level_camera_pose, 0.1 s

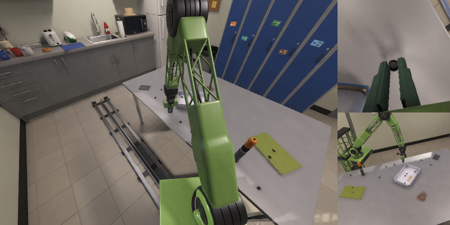R 14 728 703, 0 100 1, -97 0 -26, 15. Base. Head -4 46. Camera 745, 0 72 69, 100 0 0
R503682426500600501403500474015 B500500500 E500500

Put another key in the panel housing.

R508674433499600504402500478007
